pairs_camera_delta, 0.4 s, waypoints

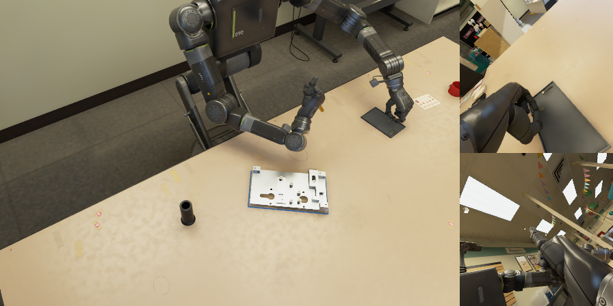R 259 -257 1255, -23 -94 27, 80 -34 -50, 0, tips 67 94 79, 21 35 72, 5 30 67, -11 26 62, -27 39 74. L 652 -133 1464, 0 64 77, -55 -64 54, 0, tips 18 -39 106, 19 -52 108, 7 -43 69, -10 -41 61, -21 -40 55. Base. Camera 1057, 0 -64 -77

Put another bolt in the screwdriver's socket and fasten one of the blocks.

R: position x=+0 y=-1 z=+0 rotation rx=-0.2 ry=+0.1 rz=-0.1 thumb thumb_x=-2 thumb_y=+1 thumb_z=+1 index index_x=+0 index_y=+0 index_z=-4 middle middle_x=+0 middle_y=+3 middle_z=-6 ring ring_x=+0 ring_y=+2 ring_z=-5 little little_x=+0 little_y=+0 little_z=-3 | L: position x=+0 y=-4 z=-5 thumb thumb_x=+0 thumb_y=-2 thumb_z=-1 index index_x=+0 index_y=+2 index_z=-1 middle middle_x=+0 middle_y=+0 middle_z=+1 ring ring_x=+1 ring_y=+1 ring_z=+0 little little_x=+0 little_y=+0 little_z=+0 | base forward=+0 left=+0 turn_left=+0.0
